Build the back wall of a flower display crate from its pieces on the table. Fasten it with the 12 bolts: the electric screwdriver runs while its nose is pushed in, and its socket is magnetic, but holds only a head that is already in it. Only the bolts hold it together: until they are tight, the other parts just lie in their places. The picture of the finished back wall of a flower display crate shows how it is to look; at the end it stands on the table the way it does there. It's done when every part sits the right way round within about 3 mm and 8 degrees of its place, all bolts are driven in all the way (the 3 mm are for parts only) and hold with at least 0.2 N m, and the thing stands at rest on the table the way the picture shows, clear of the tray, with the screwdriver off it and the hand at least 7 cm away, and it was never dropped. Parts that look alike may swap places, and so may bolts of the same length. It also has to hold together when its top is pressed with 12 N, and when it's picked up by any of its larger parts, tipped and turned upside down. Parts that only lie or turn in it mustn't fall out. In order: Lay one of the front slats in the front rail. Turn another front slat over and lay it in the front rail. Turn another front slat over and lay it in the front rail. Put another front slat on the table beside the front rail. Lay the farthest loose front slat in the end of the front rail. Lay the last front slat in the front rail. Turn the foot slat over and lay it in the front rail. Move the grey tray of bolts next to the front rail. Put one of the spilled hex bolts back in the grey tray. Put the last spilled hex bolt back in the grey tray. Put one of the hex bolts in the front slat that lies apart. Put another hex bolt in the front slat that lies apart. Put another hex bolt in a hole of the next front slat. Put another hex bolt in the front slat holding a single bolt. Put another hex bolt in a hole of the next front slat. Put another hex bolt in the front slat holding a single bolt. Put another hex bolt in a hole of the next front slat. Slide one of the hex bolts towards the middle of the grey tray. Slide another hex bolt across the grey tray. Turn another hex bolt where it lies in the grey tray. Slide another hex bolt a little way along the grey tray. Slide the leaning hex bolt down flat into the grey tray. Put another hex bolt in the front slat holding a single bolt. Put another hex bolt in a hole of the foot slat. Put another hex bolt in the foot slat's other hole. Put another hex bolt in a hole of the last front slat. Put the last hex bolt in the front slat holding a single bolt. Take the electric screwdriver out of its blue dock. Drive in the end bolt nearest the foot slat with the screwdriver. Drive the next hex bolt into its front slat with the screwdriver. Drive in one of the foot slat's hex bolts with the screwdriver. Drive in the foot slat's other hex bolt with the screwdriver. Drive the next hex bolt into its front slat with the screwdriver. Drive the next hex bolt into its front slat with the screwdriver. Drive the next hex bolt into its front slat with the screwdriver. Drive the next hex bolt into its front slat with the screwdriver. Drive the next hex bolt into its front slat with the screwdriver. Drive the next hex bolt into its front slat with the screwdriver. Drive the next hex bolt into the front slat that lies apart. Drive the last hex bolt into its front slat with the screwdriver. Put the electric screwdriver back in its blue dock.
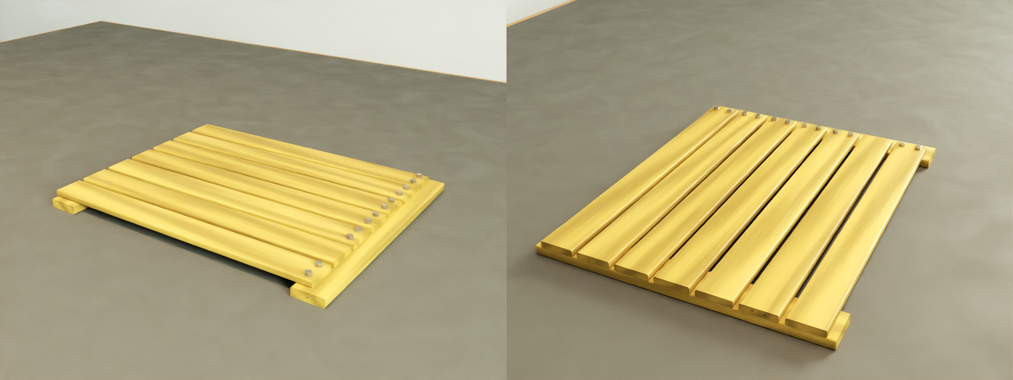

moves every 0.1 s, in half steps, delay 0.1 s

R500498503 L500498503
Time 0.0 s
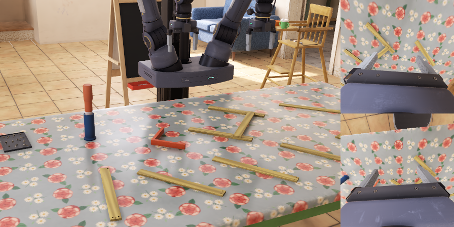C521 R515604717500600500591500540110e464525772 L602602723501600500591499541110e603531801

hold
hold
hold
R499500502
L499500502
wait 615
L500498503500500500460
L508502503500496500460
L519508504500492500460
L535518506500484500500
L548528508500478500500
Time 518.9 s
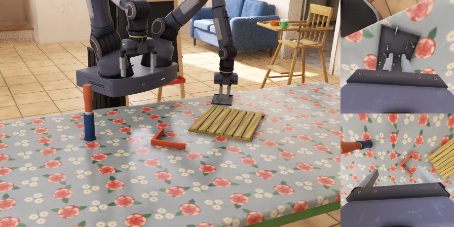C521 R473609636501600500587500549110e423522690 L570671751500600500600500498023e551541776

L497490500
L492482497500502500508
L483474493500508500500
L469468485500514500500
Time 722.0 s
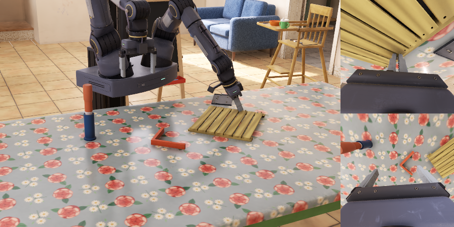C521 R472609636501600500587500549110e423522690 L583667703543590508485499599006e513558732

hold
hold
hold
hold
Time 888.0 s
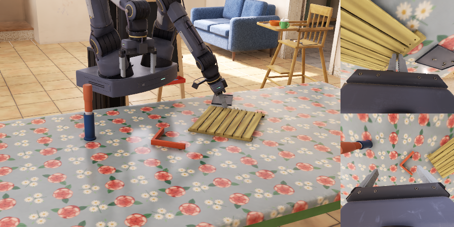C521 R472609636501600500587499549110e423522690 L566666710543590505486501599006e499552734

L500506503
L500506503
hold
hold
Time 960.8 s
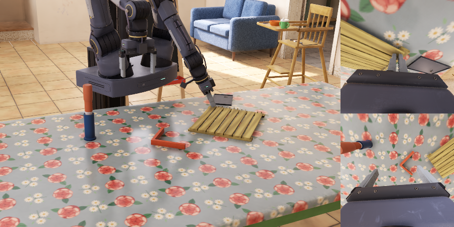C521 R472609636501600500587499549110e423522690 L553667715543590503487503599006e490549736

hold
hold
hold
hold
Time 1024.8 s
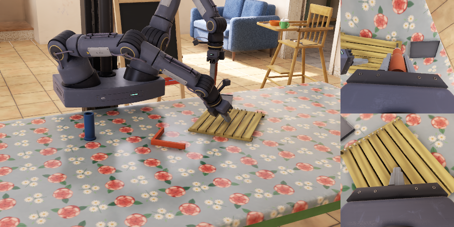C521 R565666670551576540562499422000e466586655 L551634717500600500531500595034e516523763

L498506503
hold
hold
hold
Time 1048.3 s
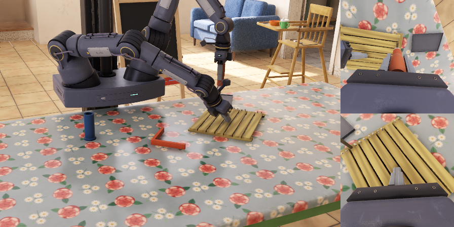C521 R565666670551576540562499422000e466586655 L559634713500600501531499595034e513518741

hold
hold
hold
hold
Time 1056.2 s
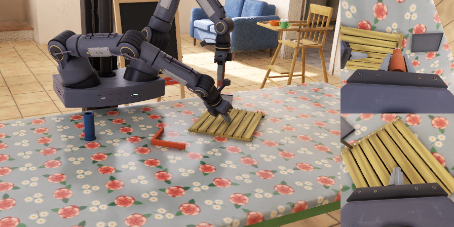C521 R565666670551576540562499422000e466586655 L559634713500600501532498595034e514518742

hold
hold
hold
hold
hold
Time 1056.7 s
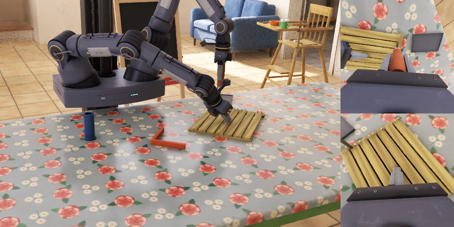C521 R565666670551576540562499422000e466586655 L559634713500600501532498595034e514518742

hold
hold
hold
hold
L496504502
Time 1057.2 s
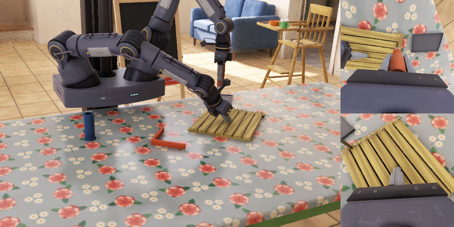C521 R565666670551576540562499422000e466586655 L559634713500600501532498595034e514518742

L496498502
L497488500
L500476500497500500500
L507472498
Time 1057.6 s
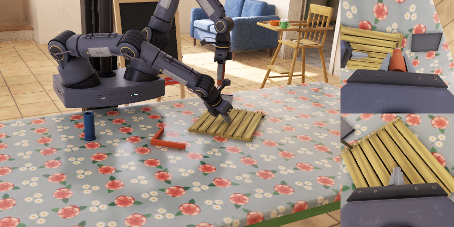C521 R565666670551576540562500422000e466586655 L559633713500600501532499595034e513518743

L515478493
R496506502 L519490491
L514500495
R496508502 L504502498
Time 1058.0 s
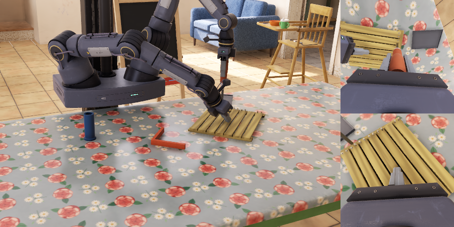C521 R565666670551576540562500422000e466585655 L563630712500600500532500595034e513518744

hold
hold
hold
hold
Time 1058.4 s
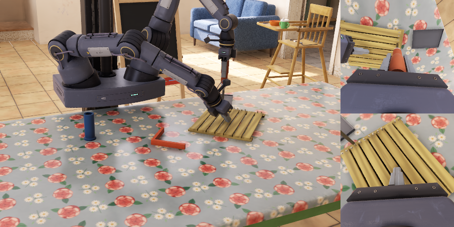C521 R565666670551576540562500422000e466585655 L563630711500600500532500595034e514518742

hold
hold
L499498502
L499502502
L499506504
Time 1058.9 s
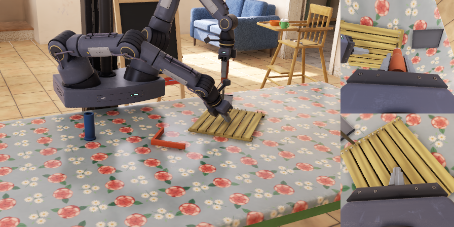C521 R565666670551576540562500422000e466585655 L563630712500600500532500595034e514518742

L498508503
L496508502
L497510500
L497510500
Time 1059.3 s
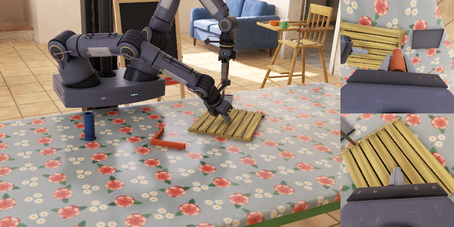C521 R565666670551576540562500422000e466585655 L563632712500600500532500595034e515519741

L497508500
hold
hold
L497506500
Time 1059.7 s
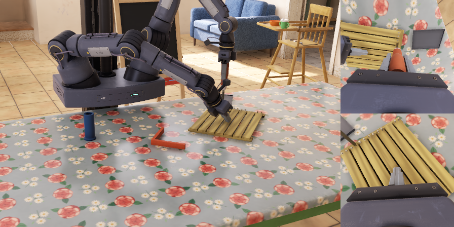C521 R565666670551576540562499422000e466585655 L563633712500600500532500595034e515519740

hold
L497506500
hold
L497508500
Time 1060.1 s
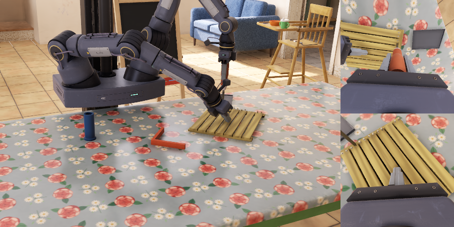C521 R565666670551576540562500422000e466586655 L563633712500600500531500595034e516519740

hold
hold
hold
hold
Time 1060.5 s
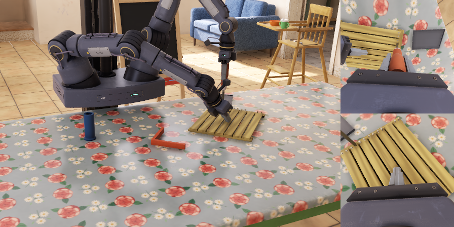C521 R565666670551576540562499422000e466586655 L563633712500600500531500595034e516519740

hold
hold
hold
hold
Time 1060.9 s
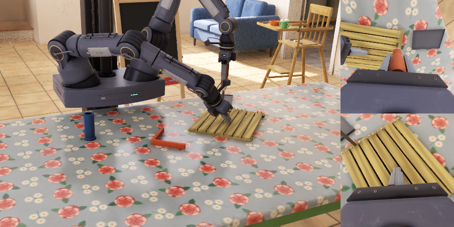C521 R565666670551576540562500422000e466586655 L563633712500600500531500595034e516519740

hold
hold
L497506500
L497508500
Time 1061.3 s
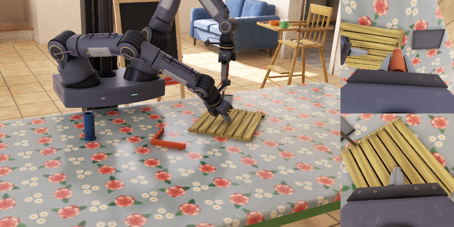C521 R565666670551576540562500422000e466586655 L563633712500600500531500595034e516519739

hold
hold
hold
hold
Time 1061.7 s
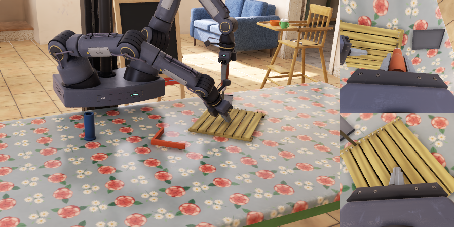C521 R565666670551576540562499422000e466586655 L563634712500600501531500595034e516519739

hold
hold
hold
L497508500
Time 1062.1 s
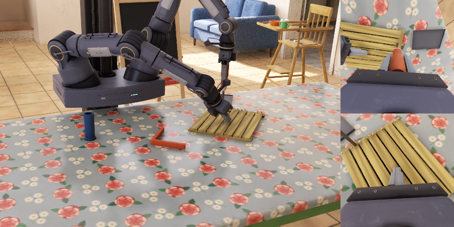C521 R565666670551576540562500422000e466586655 L563634712500600501531500595034e516519739

hold
hold
hold
hold
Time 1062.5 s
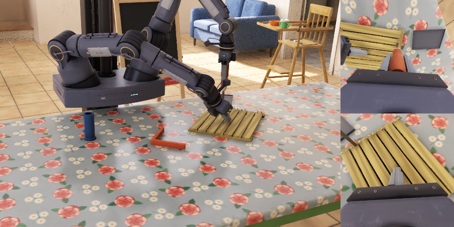C521 R565666670551576540562499422000e466586655 L563634712500600501531500595034e516519739

hold
hold
hold
L497508500
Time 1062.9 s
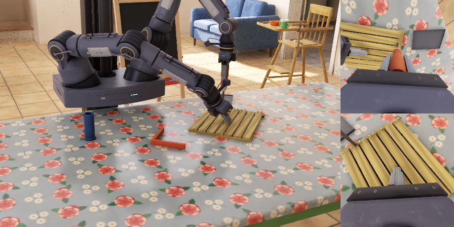C521 R565666670551576540562500422000e466586655 L563634712500600501531500595034e516519739

hold
hold
hold
hold
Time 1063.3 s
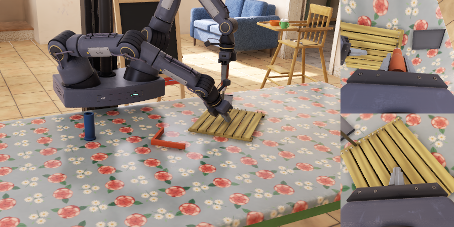C521 R565666670551576540562499422000e466586655 L563634712500600501531500595034e516519739

hold
hold
L497508500
hold
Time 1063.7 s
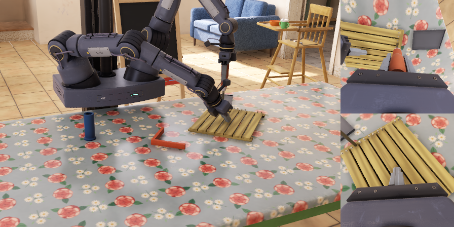C521 R565666670551576540562499422000e466586655 L563634712500600501531500595034e516519739

hold
hold
Le508504506
hold
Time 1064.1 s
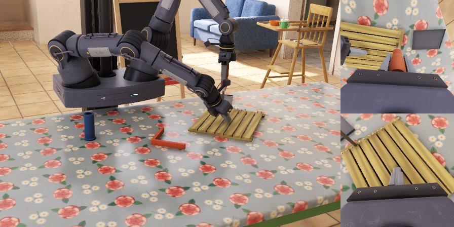C521 R565666670551576540562499422000e466586655 L563634712500600501531500595034e516519739

hold
hold
hold
hold
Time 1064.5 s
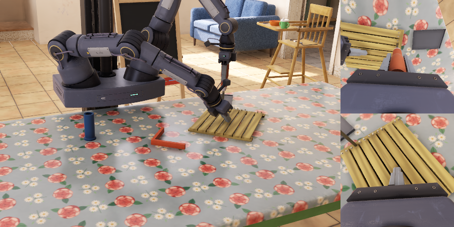C521 R565666670551576540562499422000e466586655 L563634712500600500531500595034e517519740

hold
hold
hold
hold
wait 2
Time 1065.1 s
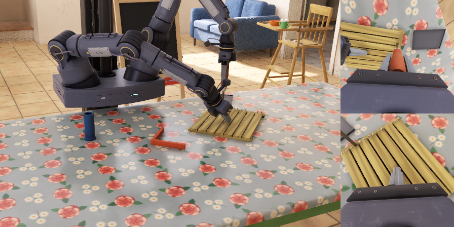C521 R565666670551576540562499422000e466586655 L563634712500600501532500595034e517519740

hold
hold
hold
hold
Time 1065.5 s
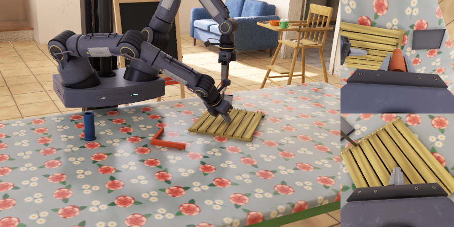C521 R565666670551576540562499422000e466586655 L563634712500600501532500595034e517519740

hold
hold
hold
hold
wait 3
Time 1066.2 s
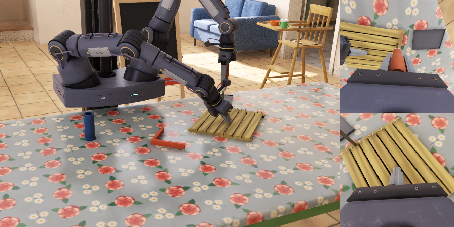C521 R565666670551576540562499422000e466586655 L563634712500600501532500595034e517519740

hold
L497502500
L496494499
L498482499501500498500
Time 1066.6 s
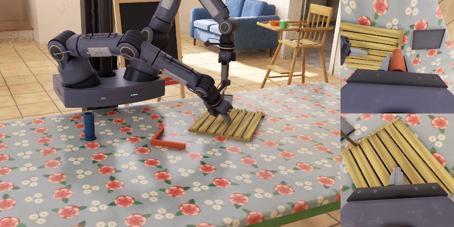C521 R565666670551576540562500422000e466586655 L563634712500600501531500595034e517519740

L501474498
L512474494
L520484490
L519496491
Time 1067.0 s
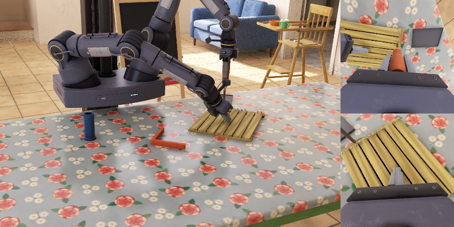C521 R565666670551576540562500422000e466585655 L565630711501600501532499595034e515519742

L510502497
hold
hold
hold
hold
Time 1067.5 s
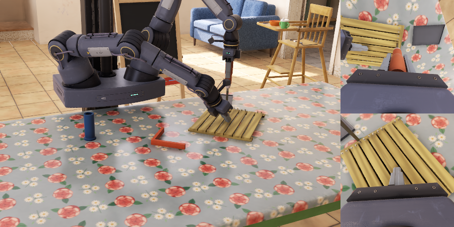C521 R565666670551576540562500422000e466585655 L567630710500600501531499595034e517519740

hold
hold
hold
L498502499
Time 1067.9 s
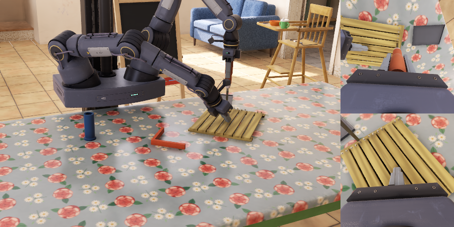C521 R565666670551576540562500422000e466585655 L567630710500600501531499595034e517519740

L498506499
L498510499
L497510500
L499510502
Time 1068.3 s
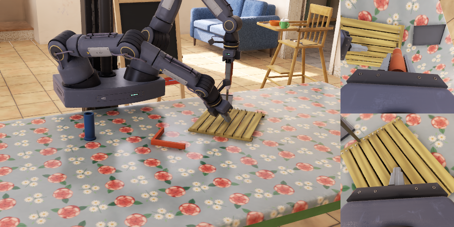C521 R565666670551576540562500422000e466585655 L567632710500600501532499595034e518520739

L499508502
hold
L497506500
hold
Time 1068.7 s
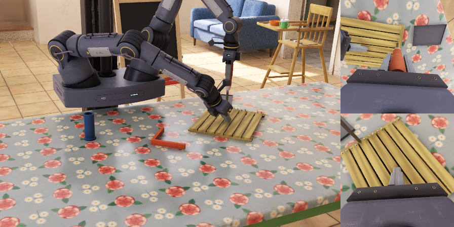C521 R565666670551576540562499422000e466585655 L568633710500600501532499595034e518520738

L497506500
L497506500
hold
L497508500
